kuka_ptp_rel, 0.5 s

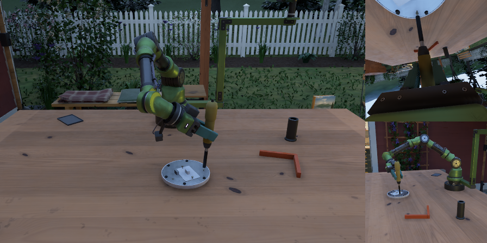R joints 22 51 28 71 1 100 -143, 476 122 158, -26 80 -54, -96 -26 8, 33. Camera 1311 31 539, -92 1 -38, 1 100 0

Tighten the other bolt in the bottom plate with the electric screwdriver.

PTP_REL {A1 0.13, A2 0.51, A3 -0.08, A4 0.40, A5 0.14, A6 -0.72, A7 -0.33}
GRIP(0.0)
